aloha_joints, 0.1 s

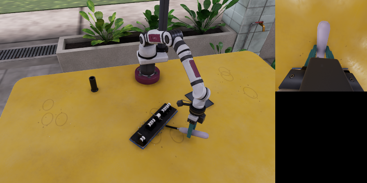R joints -13 58 66 -23 59 -42, 530 102 47, 10 -6 -99, 67 -73 12, 29. Camera 1053 -237 860, -73 11 -68, 18 98 -2
[-0.231, 1.016, 1.158, -0.395, 1.030, -0.729, 0.37]

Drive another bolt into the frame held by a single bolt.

[-0.241, 1.033, 1.110, -0.409, 1.070, -0.737, 0.00]
